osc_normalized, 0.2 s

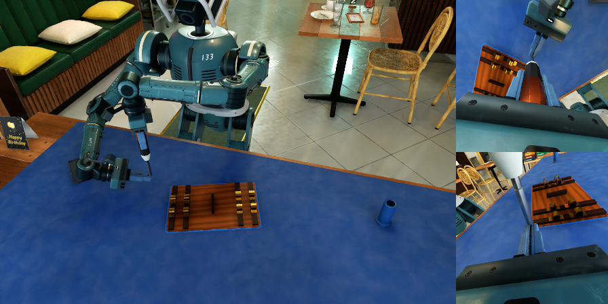R 487 -49 832, -41 85 -33, 90 43 -1, 2. L 482 -37 991, 0 -1 -100, -82 -57 0, 31. Base. Camera 1201 518 1663, -72 -26 -64, -32 95 -3

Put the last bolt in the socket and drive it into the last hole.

[0.000, 0.000, 0.000, 0.000, 0.000, 0.000, 1.00, 0.000, 0.000, 0.000, 0.000, 0.000, 0.000, 1.00, 0.000, 0.000, 0.000]
